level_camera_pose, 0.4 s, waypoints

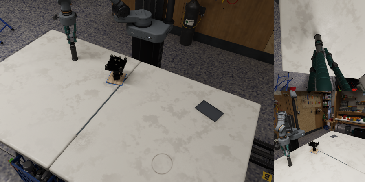R -415 937 1415, 0 100 0, 53 0 -85, 33. Base. Camera 1098, 3 71 71, 100 -4 0
R396734604500600500553500415033 B500500500

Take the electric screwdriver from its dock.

R396734604500600500553500415001
